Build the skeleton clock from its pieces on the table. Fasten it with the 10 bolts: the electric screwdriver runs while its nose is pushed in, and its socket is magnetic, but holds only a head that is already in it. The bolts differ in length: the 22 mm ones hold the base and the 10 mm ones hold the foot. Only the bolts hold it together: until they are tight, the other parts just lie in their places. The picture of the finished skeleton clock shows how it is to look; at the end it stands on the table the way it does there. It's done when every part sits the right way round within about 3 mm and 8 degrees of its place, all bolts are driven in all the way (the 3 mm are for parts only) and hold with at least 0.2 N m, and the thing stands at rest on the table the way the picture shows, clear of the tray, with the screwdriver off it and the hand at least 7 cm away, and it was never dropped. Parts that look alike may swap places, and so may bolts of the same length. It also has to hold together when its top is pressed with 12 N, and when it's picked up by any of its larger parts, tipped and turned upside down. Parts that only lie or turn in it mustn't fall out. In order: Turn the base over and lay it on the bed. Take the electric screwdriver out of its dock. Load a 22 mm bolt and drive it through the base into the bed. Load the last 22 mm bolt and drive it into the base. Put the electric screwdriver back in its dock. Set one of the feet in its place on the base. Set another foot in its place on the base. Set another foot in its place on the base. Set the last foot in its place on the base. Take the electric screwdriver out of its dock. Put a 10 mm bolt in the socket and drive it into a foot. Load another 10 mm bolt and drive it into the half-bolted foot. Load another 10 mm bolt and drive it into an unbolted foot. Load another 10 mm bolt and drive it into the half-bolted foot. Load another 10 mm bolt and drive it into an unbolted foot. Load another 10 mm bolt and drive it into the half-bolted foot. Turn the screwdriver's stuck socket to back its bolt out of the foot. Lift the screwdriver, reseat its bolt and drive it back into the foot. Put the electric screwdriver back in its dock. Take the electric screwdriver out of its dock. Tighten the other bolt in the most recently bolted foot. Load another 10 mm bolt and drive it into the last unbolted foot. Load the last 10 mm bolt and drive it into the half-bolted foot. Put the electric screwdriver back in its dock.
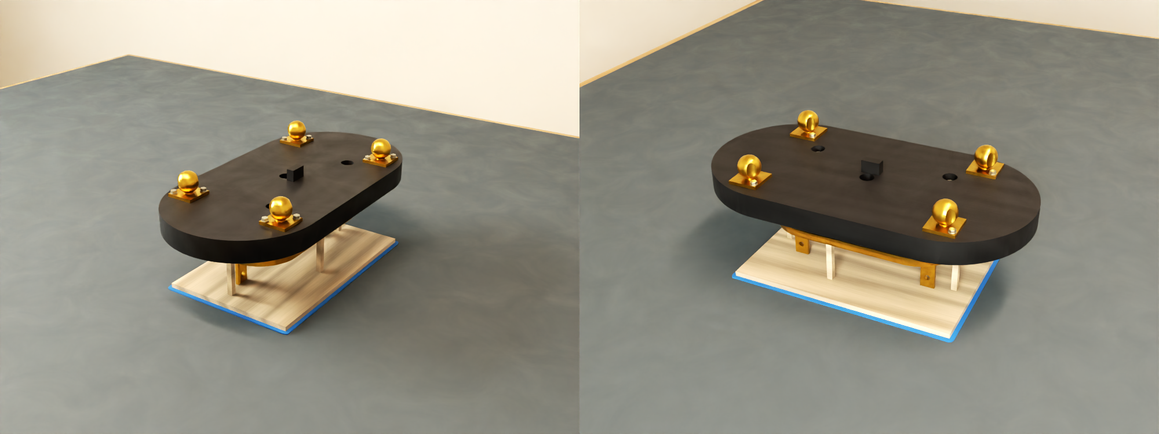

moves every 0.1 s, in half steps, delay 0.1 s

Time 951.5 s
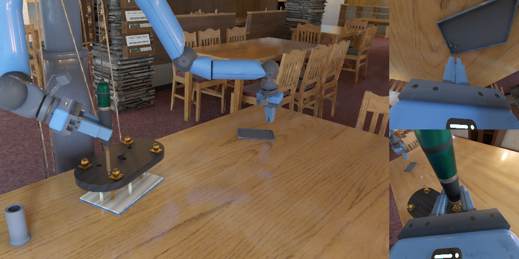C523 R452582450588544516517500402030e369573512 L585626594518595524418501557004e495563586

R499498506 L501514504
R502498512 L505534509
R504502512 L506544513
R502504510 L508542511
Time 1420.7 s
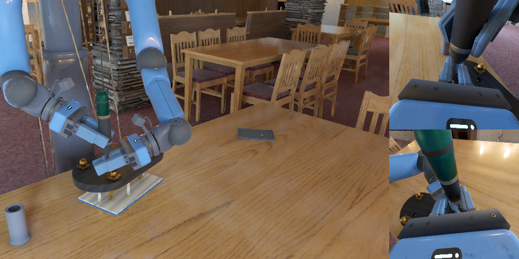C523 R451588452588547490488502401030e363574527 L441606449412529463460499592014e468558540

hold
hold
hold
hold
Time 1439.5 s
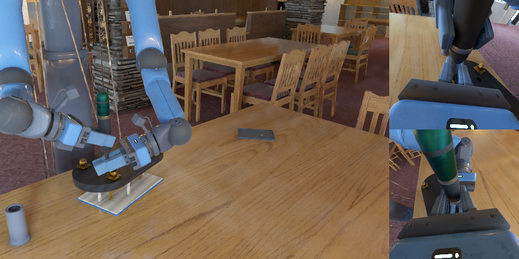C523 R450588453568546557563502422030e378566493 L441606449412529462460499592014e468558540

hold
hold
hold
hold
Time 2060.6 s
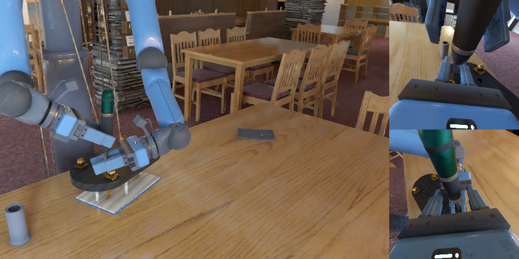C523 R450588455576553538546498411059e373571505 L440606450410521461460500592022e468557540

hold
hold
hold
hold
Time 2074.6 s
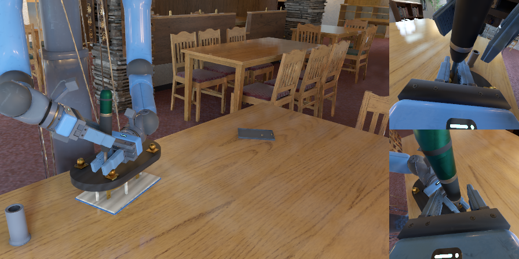C523 R450588455576553538546498411059e373571505 L444605447459520411409498542022e454573574

hold
hold
hold
hold
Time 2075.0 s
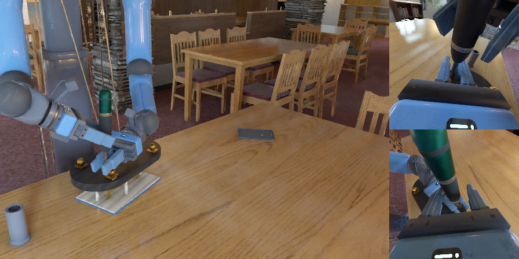C523 R450588455576553538546498411059e373571505 L444605447459520411409498542022e454573574

hold
hold
hold
hold
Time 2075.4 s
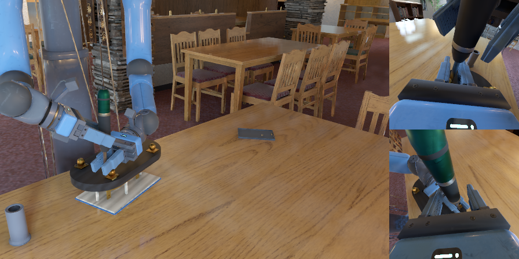C523 R450588455576553538546498411059e373571505 L444605447459520411409498542022e454573574

hold
hold
hold
hold
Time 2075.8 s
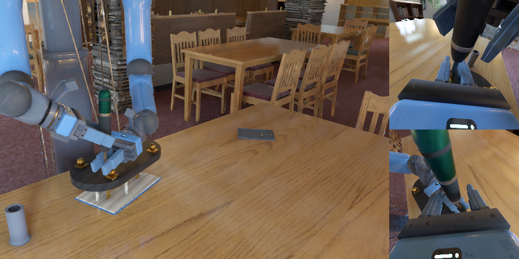C523 R450588455576553538546498411059e373571505 L444605447459520411409498542022e454573574

hold
hold
hold
hold
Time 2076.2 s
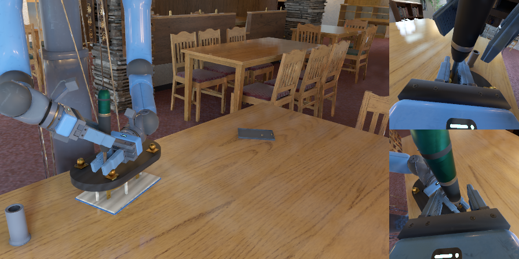C523 R450588455576553538546498411059e373571505 L444605447459520411409498542022e454573574

hold
hold
hold
hold
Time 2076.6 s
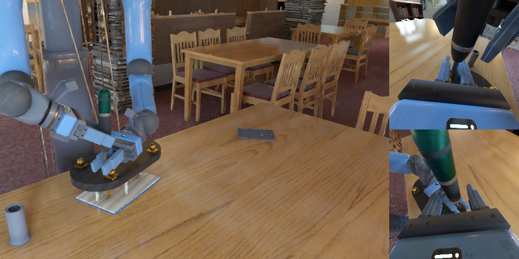C523 R450588455576553538546498411059e373571505 L444605447459520411409498542022e454573574

hold
hold
hold
hold
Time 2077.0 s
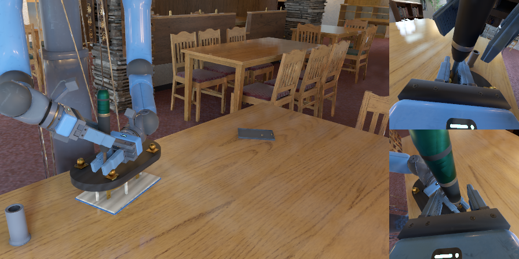C523 R450588455576553538546498411059e373571505 L444605447459520411409498542022e454573574

hold
hold
hold
hold
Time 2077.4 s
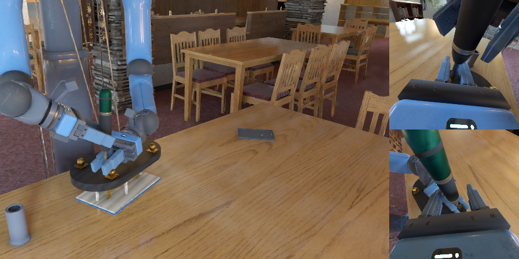C523 R450588455576553538546498411059e373571505 L444605447459520411409498542022e454573574

hold
hold
hold
hold
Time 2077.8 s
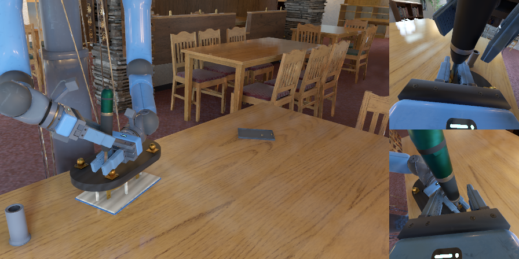C523 R450588455576553538546498411059e373571505 L444605447459520411409498542022e454573574

hold
hold
hold
hold
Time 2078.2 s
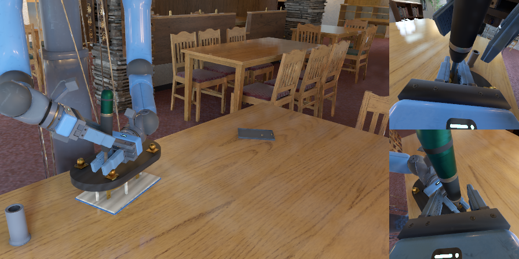C523 R450588455576553538546498411059e373571505 L444605447459520411409498542022e454573574

hold
hold
hold
hold
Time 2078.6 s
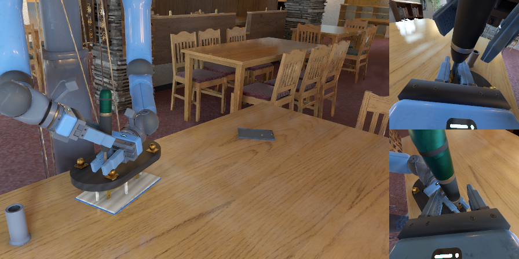C523 R450588455576553538546498411059e373571505 L444605447459520411409498542022e454573574

hold
hold
hold
hold
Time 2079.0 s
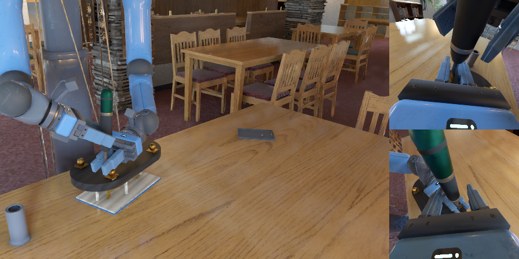C523 R450588455576553538546498411059e373571505 L444605447459520411409498542022e454573574

hold
L500500500500504500500
L496500503498516500500
R498500502498500498500 L494500503498528498500
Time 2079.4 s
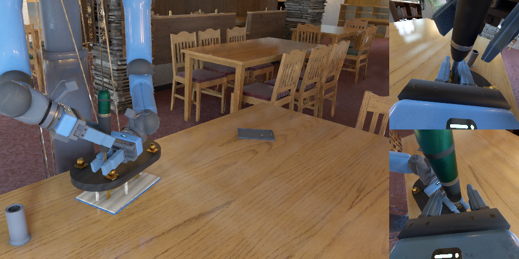C523 R450588455576553538546498411059e373571505 L444605447456520412410498544022e454573574

L492500503499532496500
R500500502498500498500 L495500505500532498500
R500498500497500496500 L493502507500532498500
L493500507497532496500
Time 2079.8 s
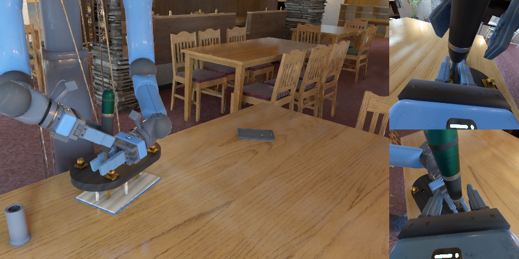C523 R450588455577553537545496411059e372571505 L442606448437520425423500564022e457571566

L493500505497532496500
R500500502 L495500505500532498500
L495500507500532498500
L495500509500532498500
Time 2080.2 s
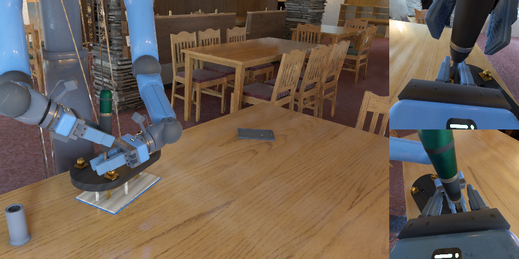C523 R450588455577552536545495411059e372571506 L441606449421520442441503581022e462567555

L495500509500532498500
L495498507499528496500
L496498503500516498500
L498500500500506500500
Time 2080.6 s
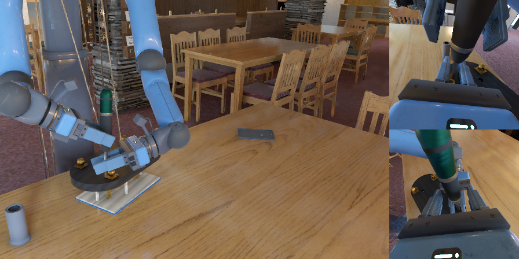C523 R450588455577552536545495411059e372571506 L440606450411521459459505591022e467560543

L500500502
hold
hold
hold
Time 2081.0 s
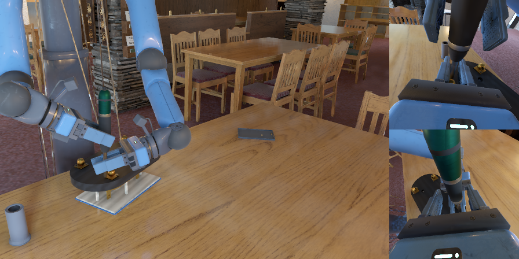C523 R450588455577552536545495411059e372571506 L440606450411521460460505592022e468558541

hold
hold
hold
hold
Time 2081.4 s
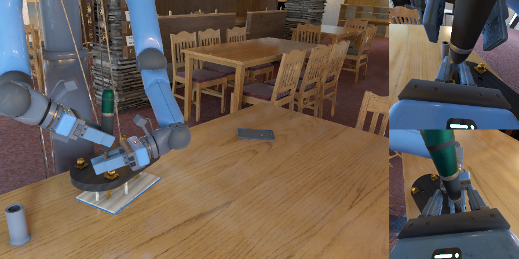C523 R450588455577552536545495411059e372571506 L440606450411521460460505592022e468558541

hold
hold
hold
hold
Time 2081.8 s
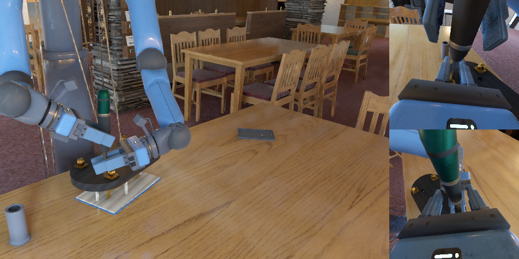C523 R450588455577552536545495411059e372571506 L440606450411521460460505592022e468558541

hold
hold
hold
hold
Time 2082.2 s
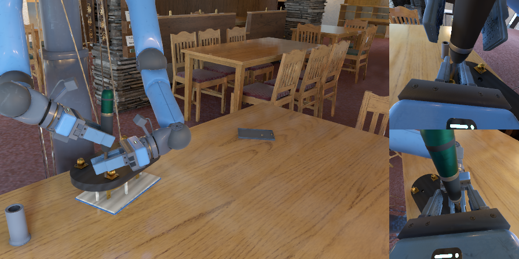C523 R450588455577552536545495411059e372571506 L440606450411521460460505592022e468558541

hold
L500498498
L500498498500500500478
hold
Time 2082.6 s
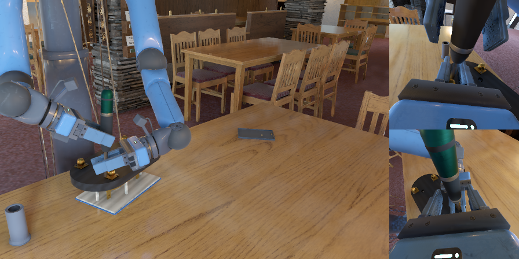C523 R450588455577552536545495411059e372571506 L440606450411521460460505592022e468558541

hold
hold
hold
hold
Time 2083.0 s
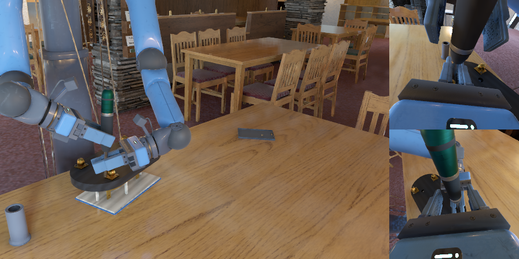C523 R450588455577552536545495411059e372571506 L440606450411521460460504592014e468558541

hold
hold
hold
hold
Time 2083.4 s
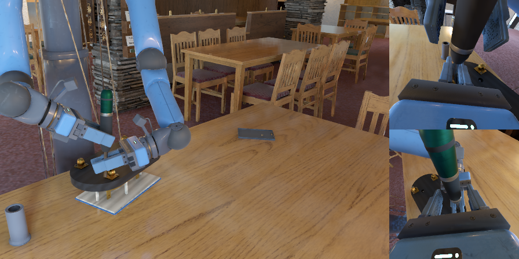C523 R449588455577552536545495411059e372571506 L440606450411521460460505592014e468558541

L502500500500498500500
L502500498500492498500
L504500497500486498500
L503500495500484500500
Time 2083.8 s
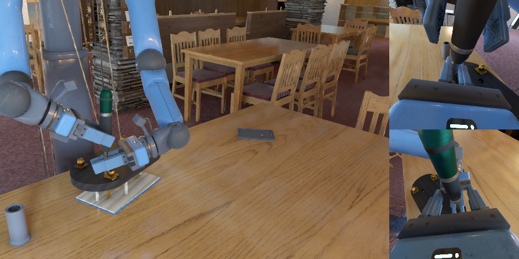C523 R449588455577552536545495411059e372571506 L440606450412521457457505590014e467559542

L505500495500484500500
R500500500 L506500497500484500500
L506500499500482500500
L504500499500482500500
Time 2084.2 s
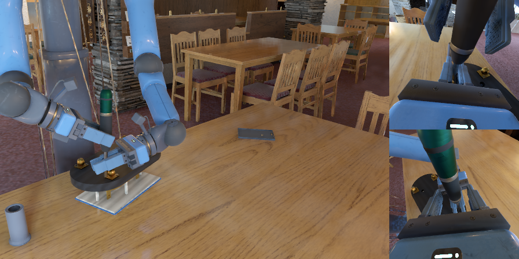C523 R449588455577552536545495411059e372571506 L440606449418521447446504584014e465564549

L504500499500484500500
L506500499502484500500
L506500499502484500500
L506500499500484500500
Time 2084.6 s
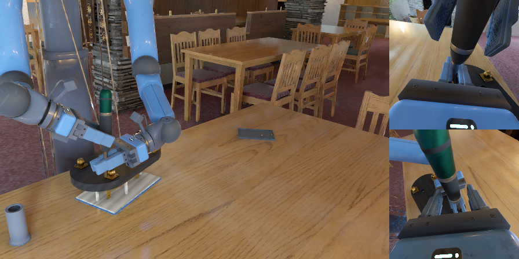C523 R449588455577552536545495411059e372571506 L441606448425521437436504577014e462567556

L506500501500484498500
L506500501502484500500
L506498501502484500500
L506498501502484500500
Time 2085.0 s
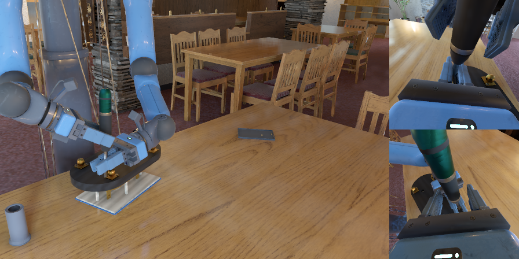C523 R449588455577552536545495411059e372571506 L441606447433521428427504569014e459569562

L506498501500484500500
L506500501500484500500
L506500501502484500500
L506500501502484500500
